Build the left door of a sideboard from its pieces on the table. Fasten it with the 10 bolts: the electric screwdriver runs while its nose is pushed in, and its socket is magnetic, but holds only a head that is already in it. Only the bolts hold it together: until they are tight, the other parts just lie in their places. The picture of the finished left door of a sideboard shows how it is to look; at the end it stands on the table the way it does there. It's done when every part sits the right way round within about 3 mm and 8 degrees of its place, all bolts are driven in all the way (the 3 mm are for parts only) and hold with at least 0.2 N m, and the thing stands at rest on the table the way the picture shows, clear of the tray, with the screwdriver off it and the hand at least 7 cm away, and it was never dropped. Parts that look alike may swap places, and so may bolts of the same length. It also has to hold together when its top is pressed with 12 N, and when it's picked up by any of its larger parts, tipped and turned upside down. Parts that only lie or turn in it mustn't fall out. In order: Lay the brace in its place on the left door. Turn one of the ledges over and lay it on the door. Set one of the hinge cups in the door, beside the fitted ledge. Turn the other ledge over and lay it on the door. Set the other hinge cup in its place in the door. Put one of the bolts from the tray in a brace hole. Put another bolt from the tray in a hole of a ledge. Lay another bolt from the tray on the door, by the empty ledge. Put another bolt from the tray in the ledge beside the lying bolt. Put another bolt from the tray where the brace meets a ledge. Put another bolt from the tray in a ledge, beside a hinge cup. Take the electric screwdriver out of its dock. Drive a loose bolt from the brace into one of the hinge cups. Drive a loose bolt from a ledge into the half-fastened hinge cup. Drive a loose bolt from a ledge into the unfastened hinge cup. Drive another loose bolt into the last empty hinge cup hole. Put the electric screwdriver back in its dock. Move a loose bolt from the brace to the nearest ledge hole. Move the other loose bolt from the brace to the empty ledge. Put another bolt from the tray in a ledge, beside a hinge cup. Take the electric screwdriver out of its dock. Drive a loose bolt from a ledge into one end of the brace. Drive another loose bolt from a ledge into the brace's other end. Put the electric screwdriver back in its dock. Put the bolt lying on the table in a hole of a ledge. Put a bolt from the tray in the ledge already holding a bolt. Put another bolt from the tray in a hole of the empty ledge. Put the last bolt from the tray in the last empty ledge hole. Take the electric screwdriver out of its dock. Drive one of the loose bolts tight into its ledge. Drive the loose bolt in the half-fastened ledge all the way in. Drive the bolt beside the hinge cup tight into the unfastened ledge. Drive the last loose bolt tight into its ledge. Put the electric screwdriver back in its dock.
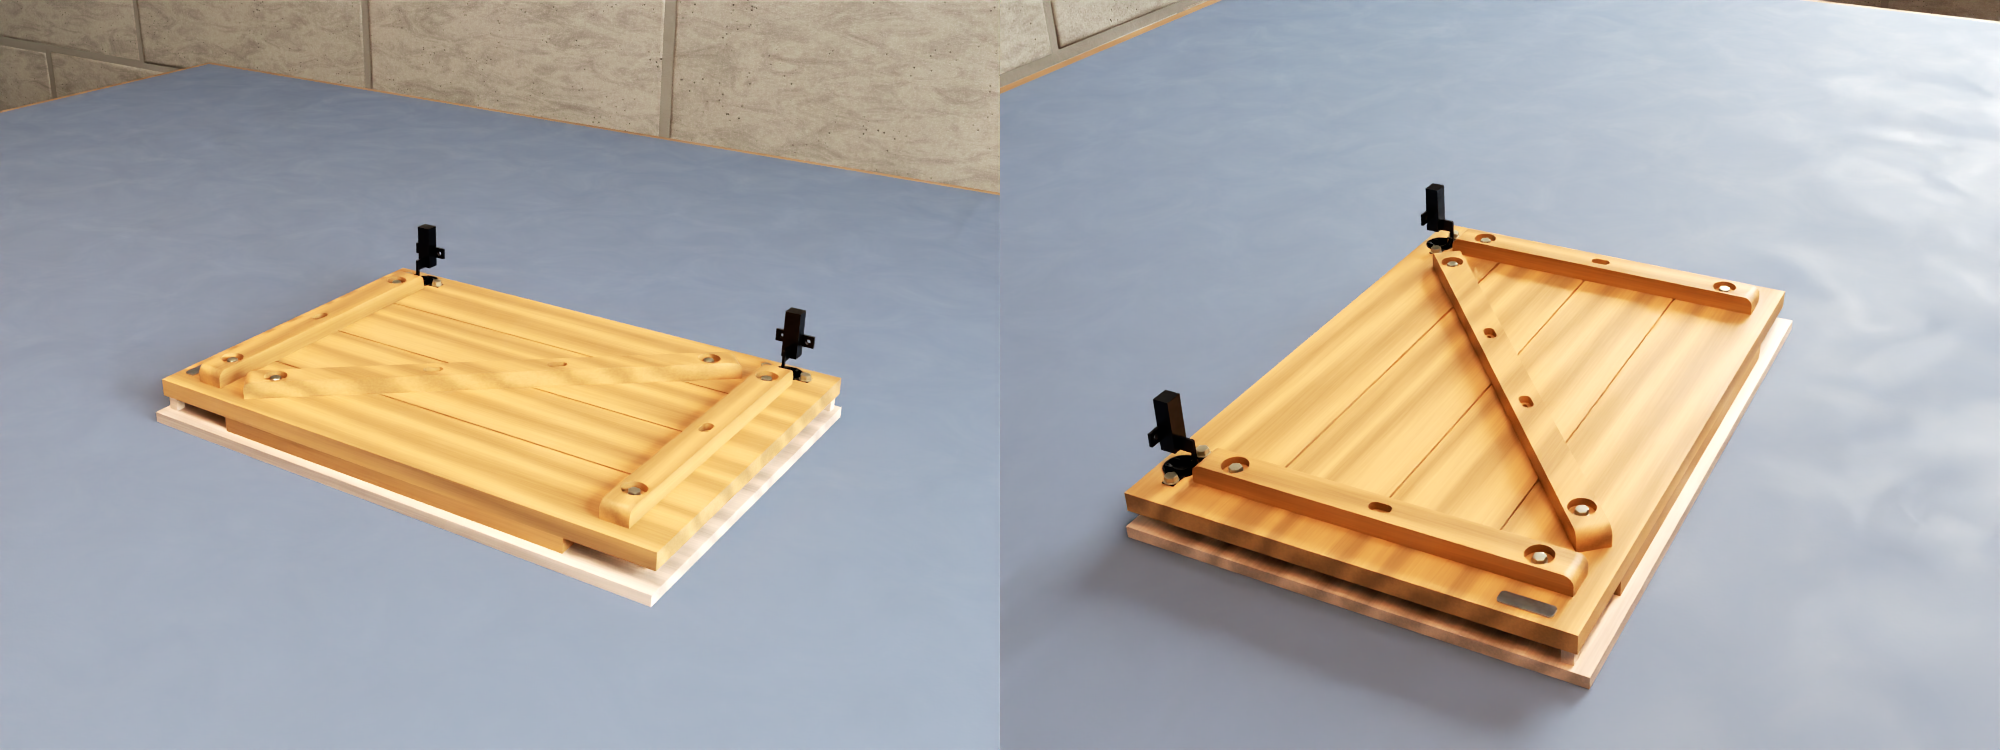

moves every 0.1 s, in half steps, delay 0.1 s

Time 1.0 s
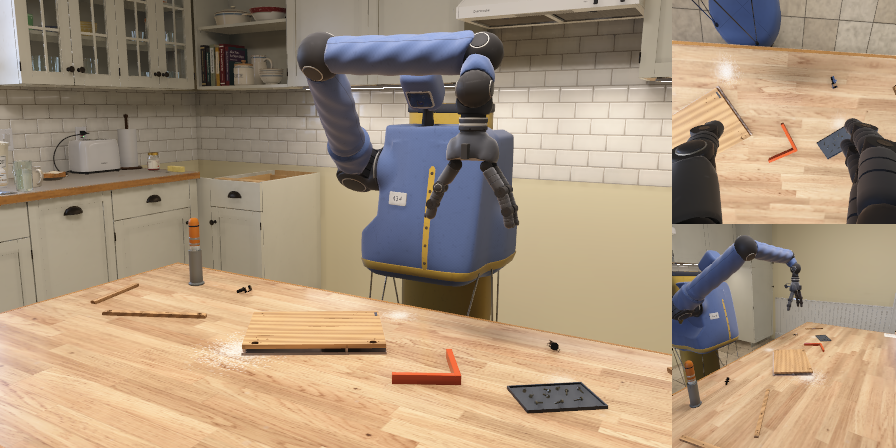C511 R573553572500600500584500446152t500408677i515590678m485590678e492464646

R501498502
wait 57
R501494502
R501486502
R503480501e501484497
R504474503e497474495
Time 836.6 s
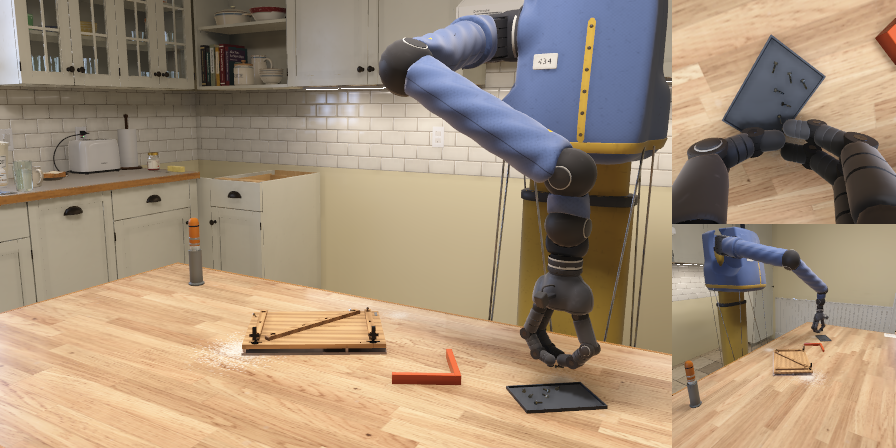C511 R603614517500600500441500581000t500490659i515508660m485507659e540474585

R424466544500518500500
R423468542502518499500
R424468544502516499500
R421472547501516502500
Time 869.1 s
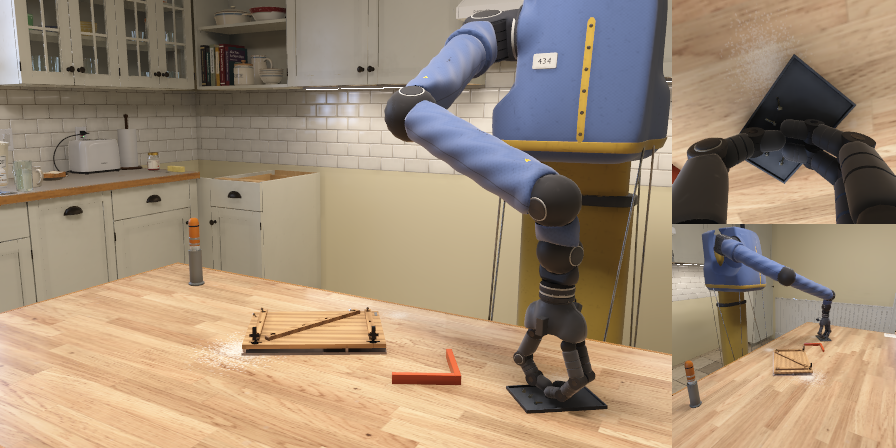C511 R597623506501600501563500422000t500490658i515505659m485509660e544499591

R504488503
hold
R503496501
hold
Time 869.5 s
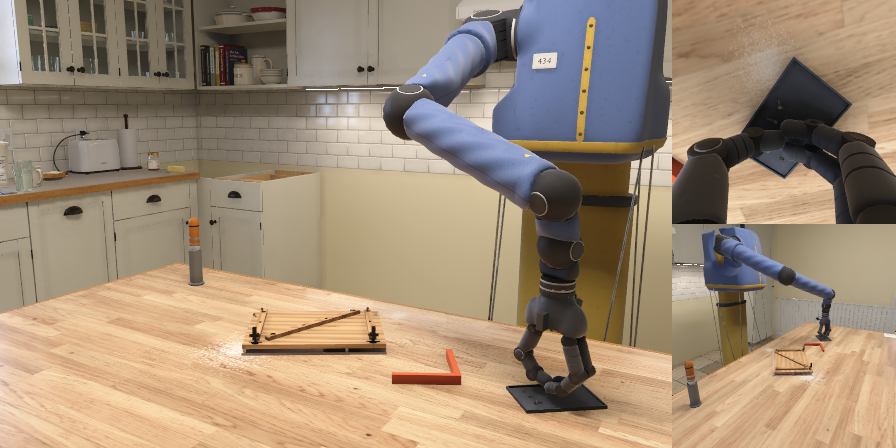C511 R598622506501600501563500422000t500490658i515505659m485508660e543498591

hold
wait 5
R498492501
R491482504
R480476510500496500500
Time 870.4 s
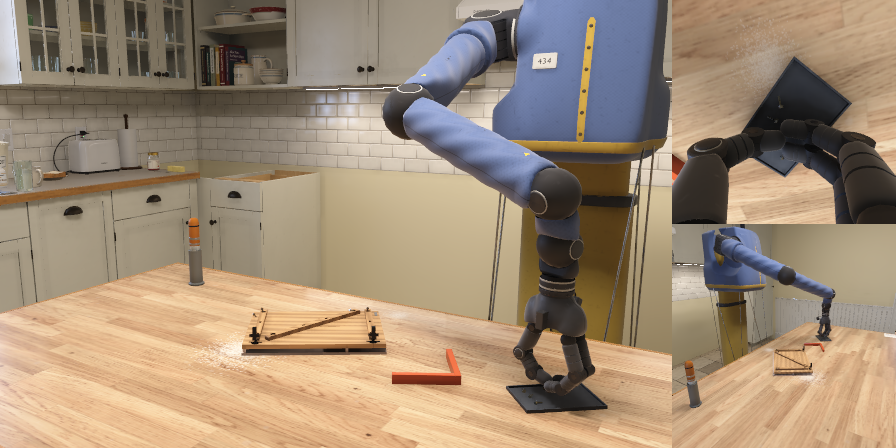C511 R597621506501600501563500422000t500490658i515505659m485508660e542498591

R469482518500486500500
R458488523500470500500
R446492526500454500500
R433492531500446500500
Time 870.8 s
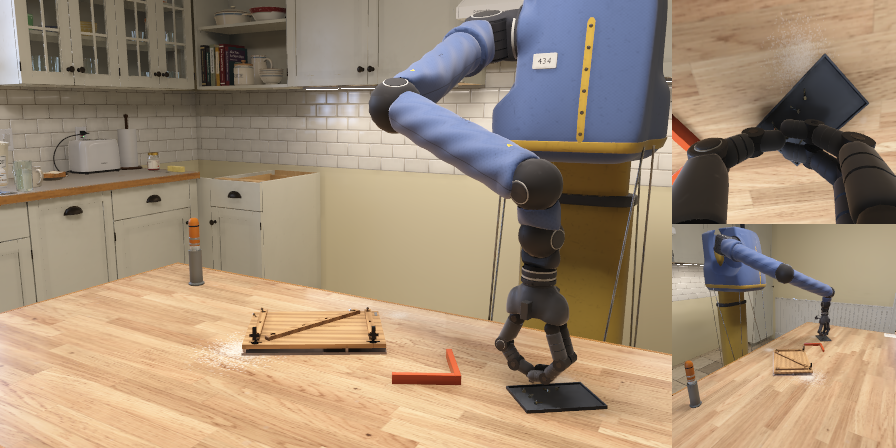C511 R590618510501600500572500430000t500490658i515505659m485508660e535494594

R422490536500442500500e442464531
R415490541500442500500
R411492541500442500500
R410496539502442499500
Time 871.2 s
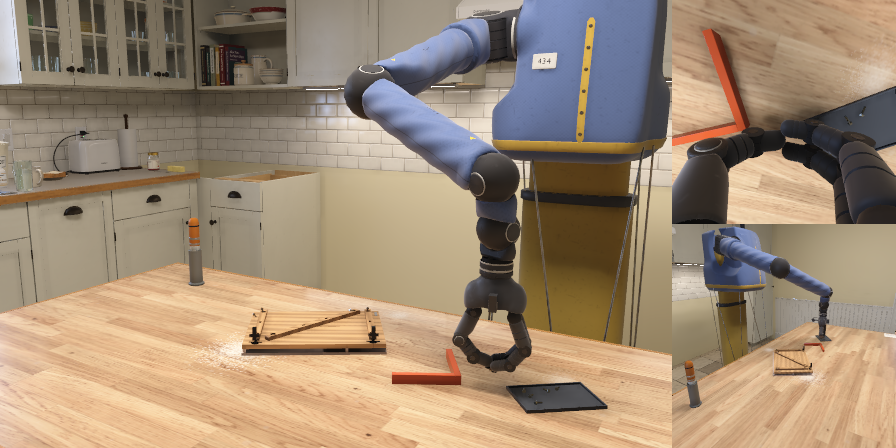C511 R573616517500600500594500467000t500490658i515505659m485508660e522487602

R414494533500442500500e454464534
R416494534500444500500
R414492538500444500500
R415492541500442500500
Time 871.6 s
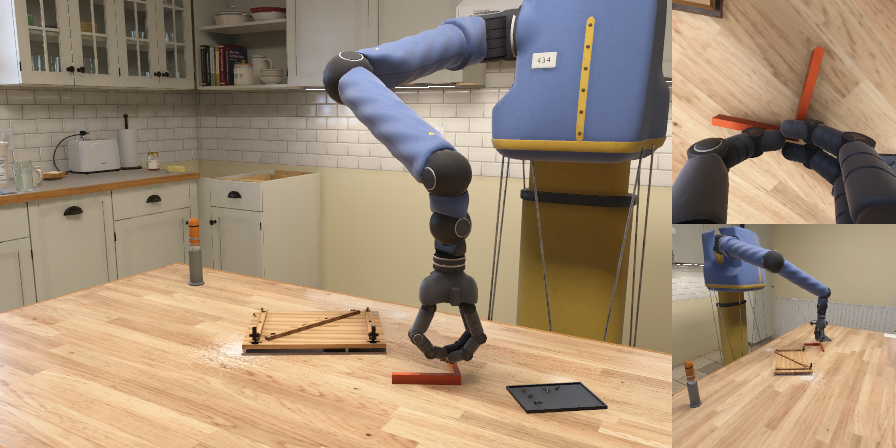C511 R551616526501600500599499516000t500490658i515505659m485508660e510479611

R415490541500442500500e460462537
R414492542500442500500
R415492539500444500500
R415492539500444500500
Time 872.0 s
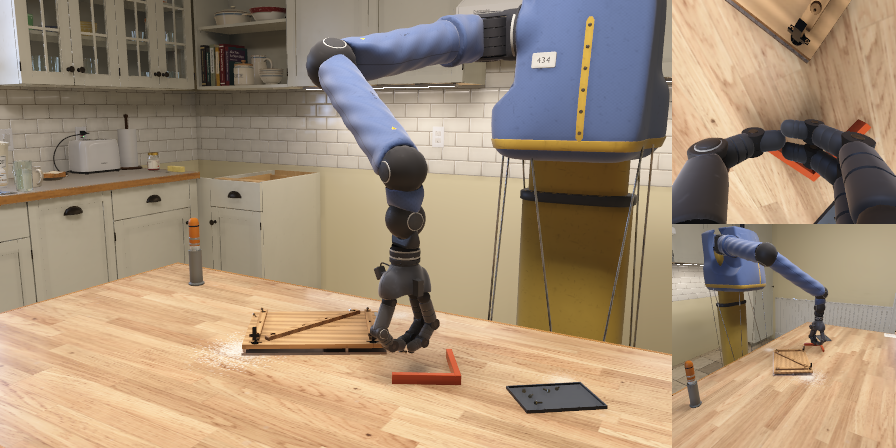C511 R532614535501600500582499557000t500490658i515505659m485508660e500470620

R411486537500442500500
R411486537500442500500e476462527
R410486535501442502500
R410486535501444502500
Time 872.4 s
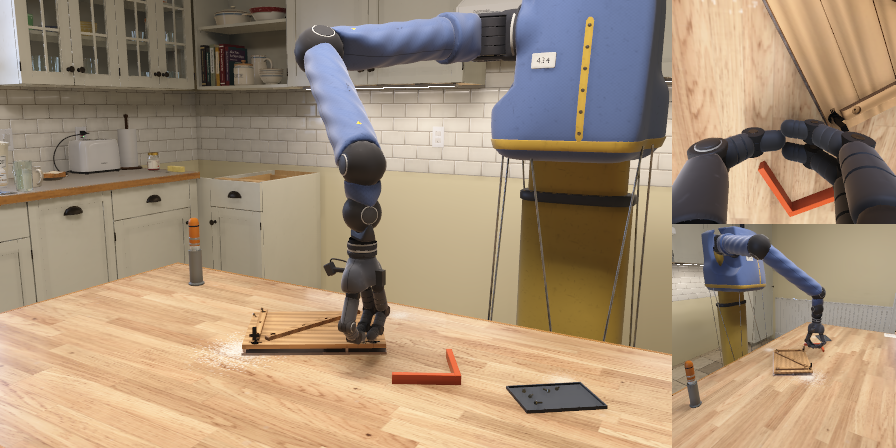C511 R514613542501600500554499584000t500490658i515505659m485508660e493462628

R407488538500444500500e476484538
R406490544500442500500e474496546
R408490545498442501500e474504548
R411488541498442501500e479504544
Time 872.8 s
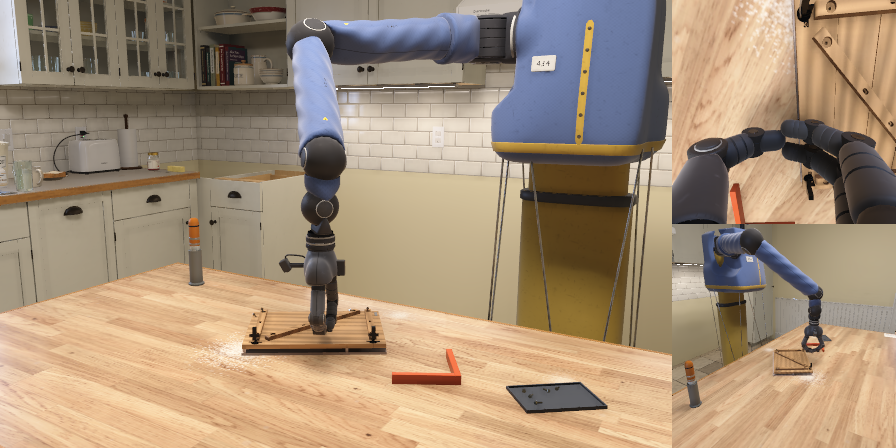C511 R491611552501600500507500600000t500490658i515505659m485508660e487457637

R415490541500442500500e483508539
R420494541501444502500e484512535
R418490538499444503500e487510533
R423492538501444502500e490512529
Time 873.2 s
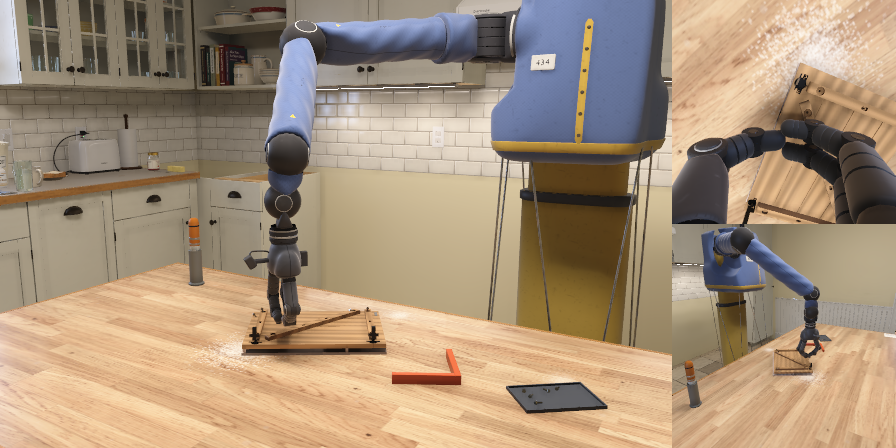C511 R471610561500600500464500593000t500490658i515505659m485508660e482457647

R439494530500448500500
R460502524500460500500e498520510
R469494513499474503500e499522512
R477506516501486502500
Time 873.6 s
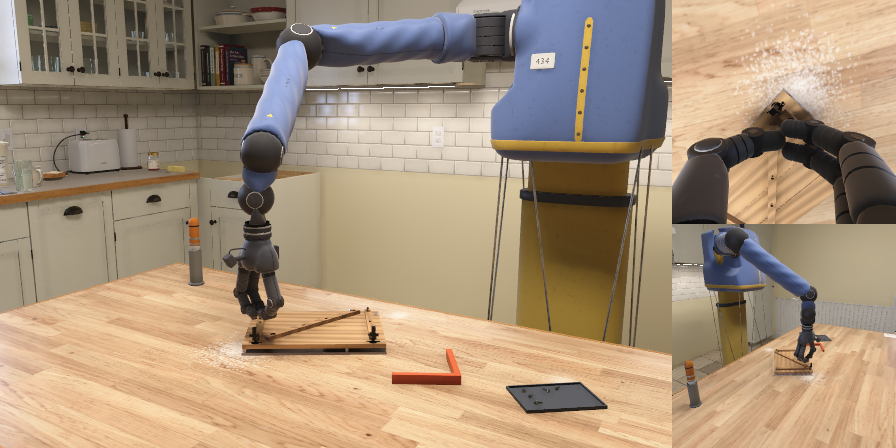C511 R460609566501600500436501577000t500490658i515505659m485508660e480457653

R482514513
R485514505
R496522502
R503520501
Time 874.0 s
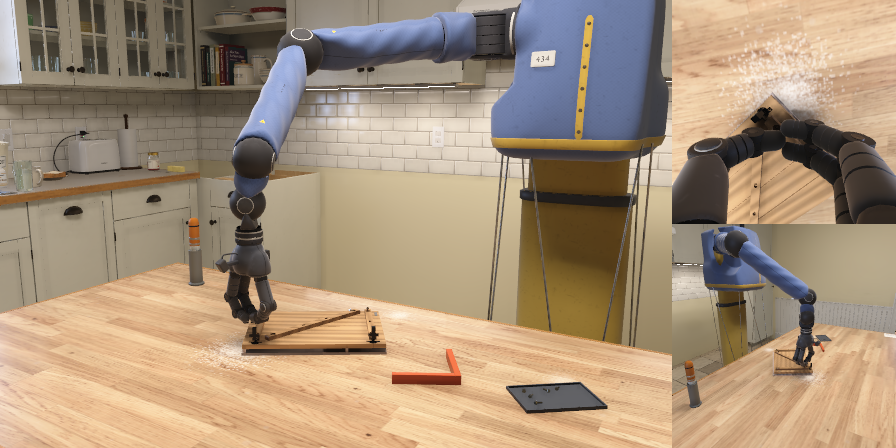C511 R455612569501600501431500573000t500490658i515505659m485508660e480460654

R504508500
hold
R504496500498498501500
R503496501
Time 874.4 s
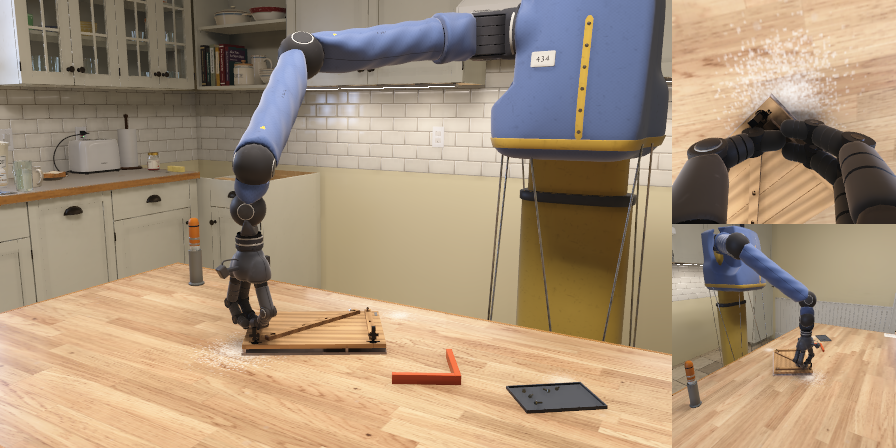C511 R455615569500600501431500573000t500490658i515505659m485508660e481463653

R503496501500500500500
hold
R503496501
hold
hold
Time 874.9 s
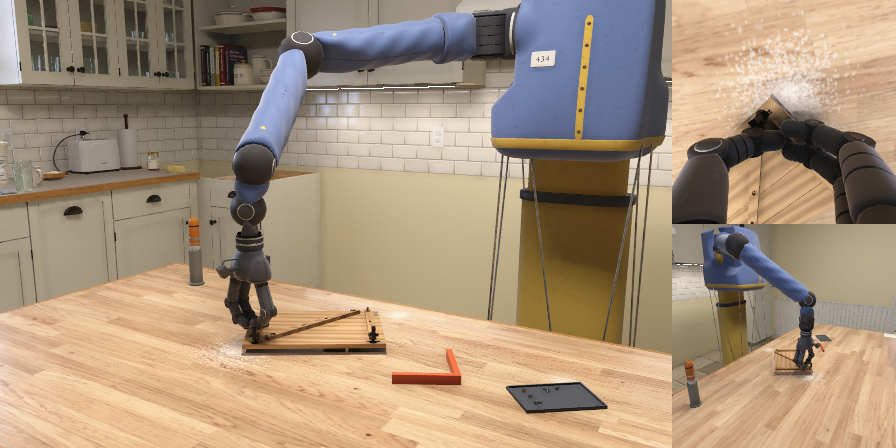C511 R455615568500600500431500572000t500490658i515505659m485508660e481463653

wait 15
R503500501
R503504501500502500500
R504504503
R505504502
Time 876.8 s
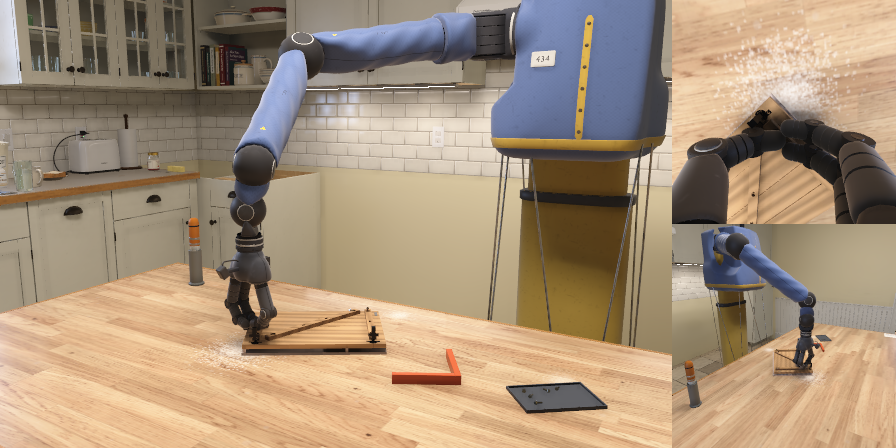C511 R455616569500600500431500573000t500490658i515505659m485508660e481463653

hold
hold
hold
hold
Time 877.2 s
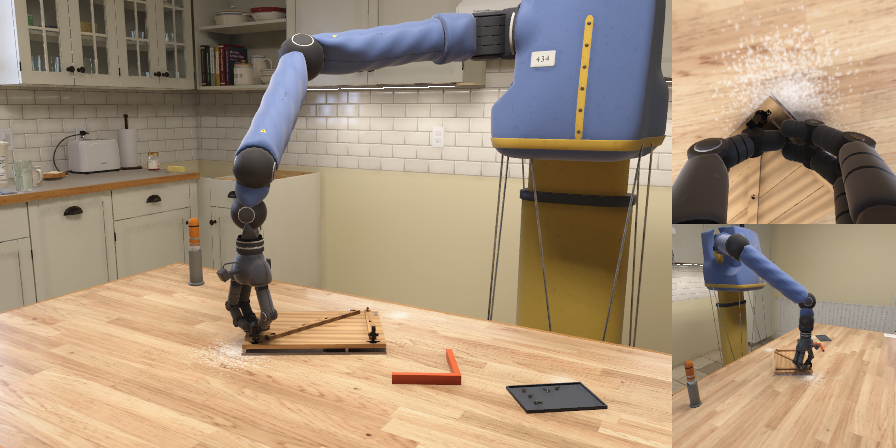C511 R455617569500600500432500573000t500490658i515505659m485508660e481464653

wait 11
R504498500
hold
hold
hold
hold
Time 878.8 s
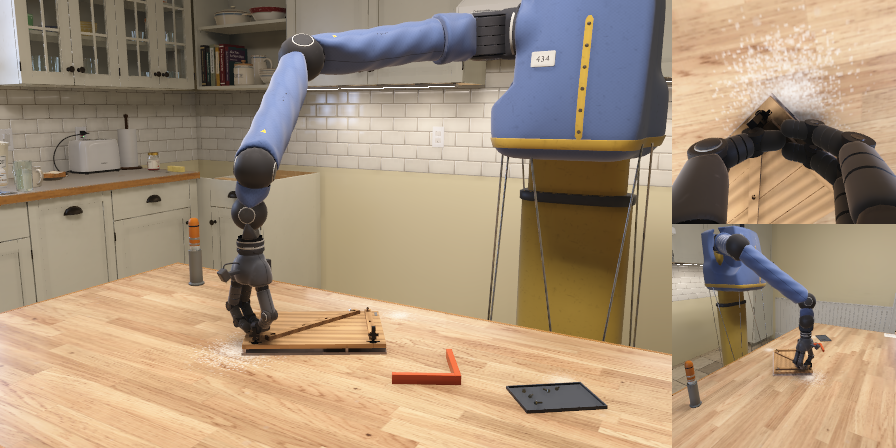C511 R455617569500600500432500573000t500490658i515505659m485508660e481464653

hold
hold
hold
hold
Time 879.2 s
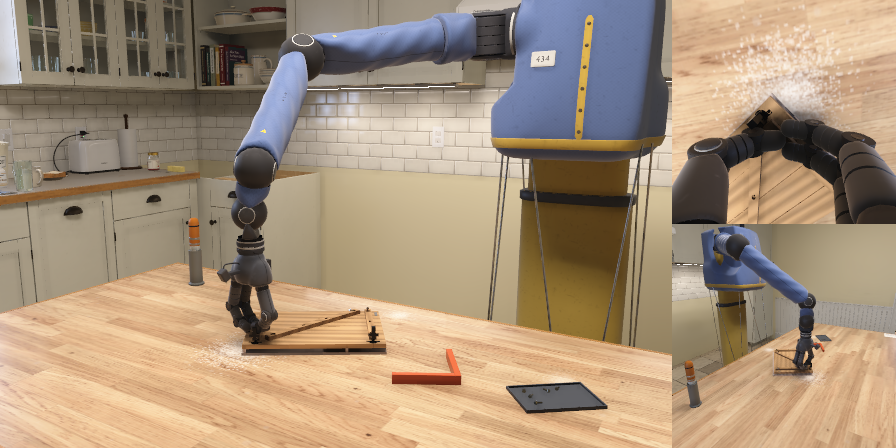C511 R455617569500600500432500573000t500490658i515505659m485508660e481464653

hold
hold
Ri500502500m500499499
Rt500500501m500500499
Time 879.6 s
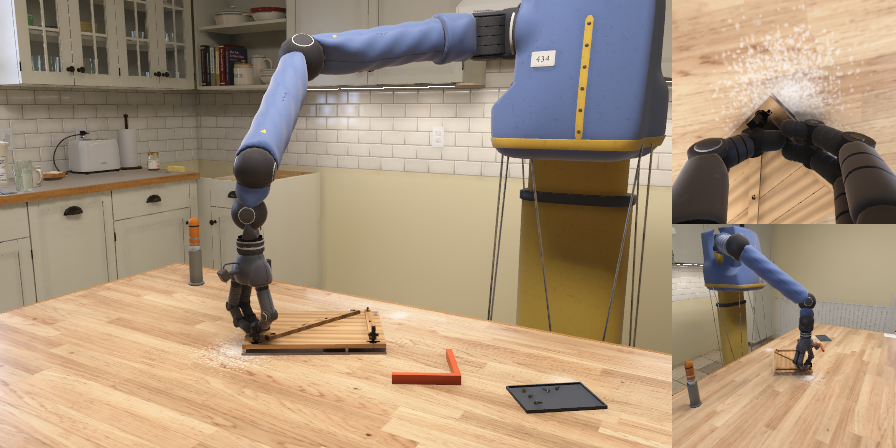C511 R455617569500600500432500573000t500490658i515505659m485508660e481464653

Rt500498500i500504500m500502500
Rt500491500i500509500m500509500
Rt500492500
Ri500507501m500506500
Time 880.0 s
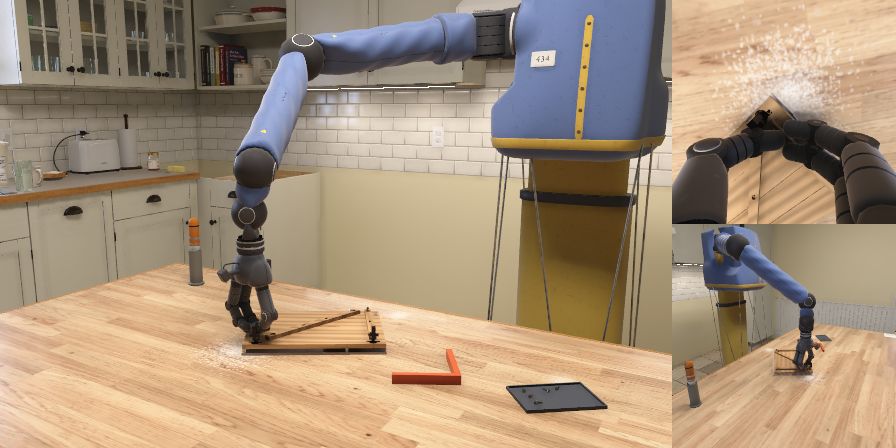C511 R455617569500600500432500573000t500488658i515510659m485511660e481464653

hold
hold
hold
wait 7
R503490501
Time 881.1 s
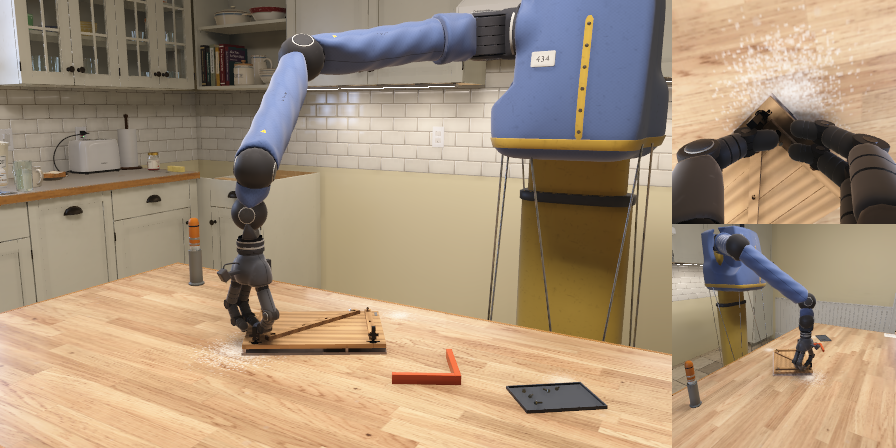C511 R455617569500600500432500573012t500482658i515516660m485516660e481464653

R503476501
R507466505
R516464514
R522472523
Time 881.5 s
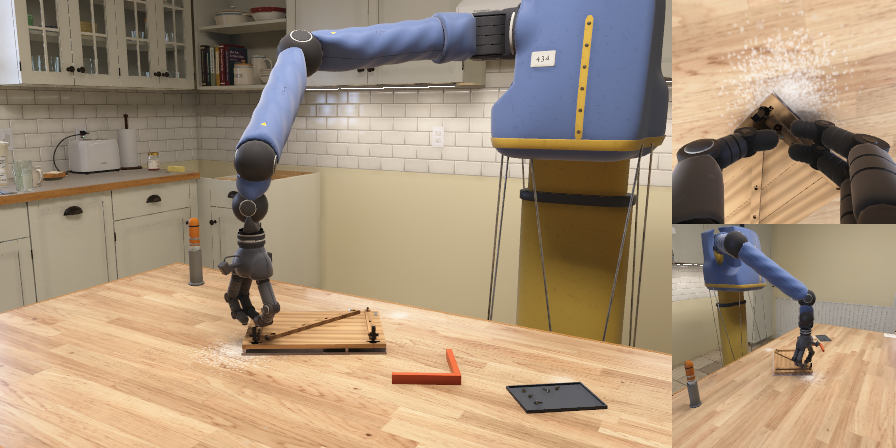C511 R456613569500600500432500573012t500482658i515516660m485516660e480461655

R525482524
R520488517
R511492508
hold
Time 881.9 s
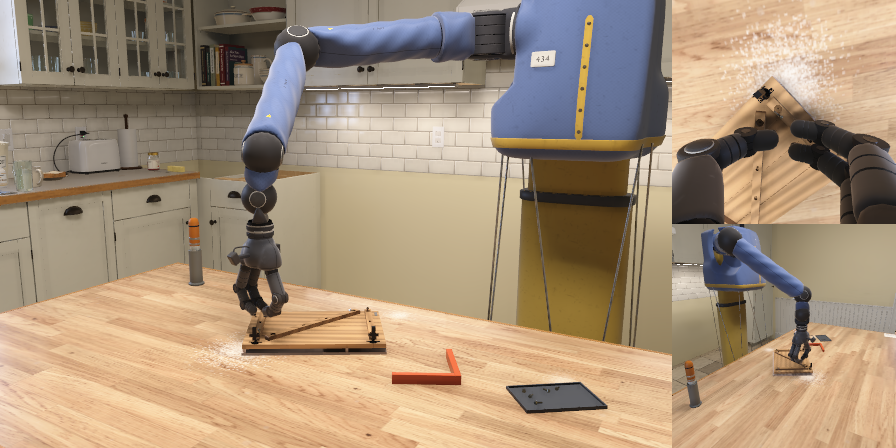C511 R460609574500600500432500573012t500482658i515516660m485516660e478458660

hold
hold
hold
hold
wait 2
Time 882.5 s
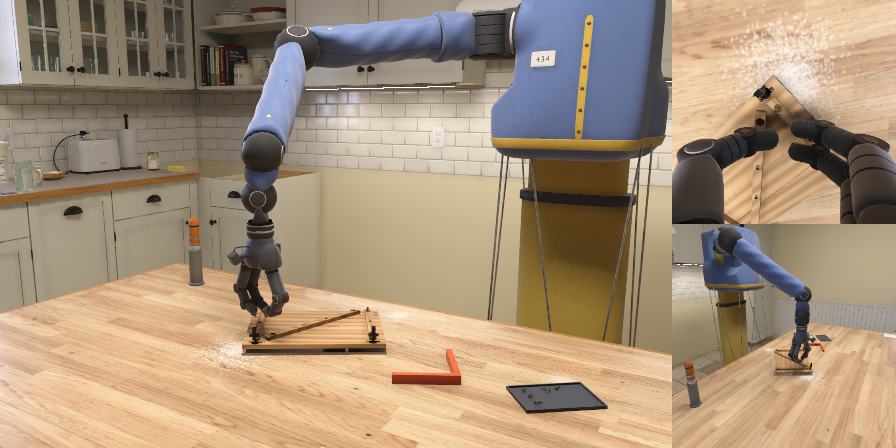C511 R460609574500600500432500573012t500482658i515516660m485516660e478458661

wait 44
R502500499500502500500
R496508493500510500500
R490514485500520500500
R486520480500526500500
